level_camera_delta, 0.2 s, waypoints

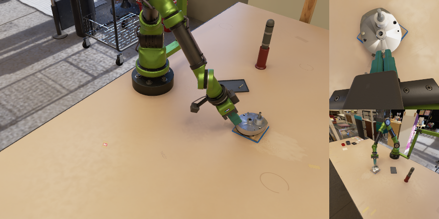R 241 783 832, 54 83 9, 21 -3 -98, 6. Camera 841, 0 66 75, 100 0 0

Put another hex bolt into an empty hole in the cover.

R500504500500500500494
